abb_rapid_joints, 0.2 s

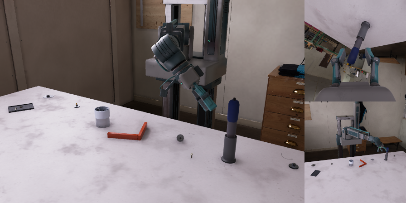R joints -27 92 79 67 39 -80 70, 569 417 188, -10 65 -75, -74 -55 -38, 56. Torso joints 605. Base. Camera 1390 753 515, -78 -53 -34, -56 83 0
MoveAbsJ [-26.5,92.2,79.5,67.4,39.5,-79.9,69.9], vmax, fine, tool0;
g_MoveTo 55.8;
Set_torso [605.0];
Set_base [0.0,0.0,0.0];

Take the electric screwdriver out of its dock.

MoveAbsJ [-30.4,96.4,87.8,75.8,30.9,-84.7,68.7], vmax, fine, tool0;
Set_base [0.0,0.3,0.0];
